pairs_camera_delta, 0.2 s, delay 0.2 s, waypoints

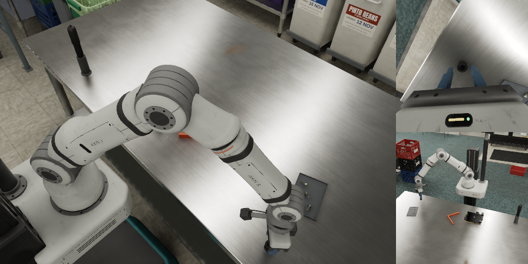R 205 306 895, 1 66 75, 6 -75 65, 44. Base. Camera 923, -1 -66 -75

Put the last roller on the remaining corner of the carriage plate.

position x=-1 y=+10 z=+14 rotation rx=-0.2 ry=-0.1 rz=-0.2 | base forward=+0 left=+0 turn_left=+0.0
